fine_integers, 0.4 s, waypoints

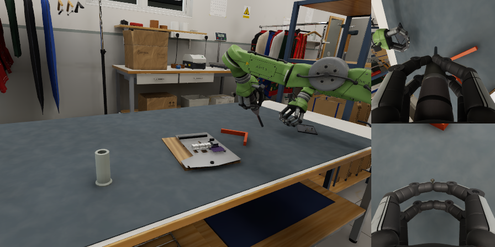R 561 -35 59, 2 59 -81, 98 -18 -11, 0, tips 18 -6 131, 18 7 130, -18 6 130, -18 -6 130. L 555 221 182, 7 -64 -77, -2 77 -64, 0, tips 22 5 142, 18 -10 144, -18 -9 143, -18 17 145. Base. Camera -129 990 404, 81 -50 -31, -51 -86 6
56123,-3494,5917,-20301,-16346,-5600,0,1838,-618,13092,1842,673,13012,-1842,564,12993,-1842,-584,12987,55523,22069,18198,-616,28973,-10436,0,2188,522,14159,1842,-1003,14365,-1842,-888,14344,-1842,1662,14506,0,0,0

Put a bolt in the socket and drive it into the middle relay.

55228,2728,4079,-17711,-17766,-7062,0,1815,291,12459,1442,-719,12019,-1842,-734,12189,-1842,714,12180,55465,17506,17730,-599,28313,-12384,0,1811,-326,13654,1842,1240,13096,-1842,1194,13088,-1842,-1117,13188,1,-26,-6
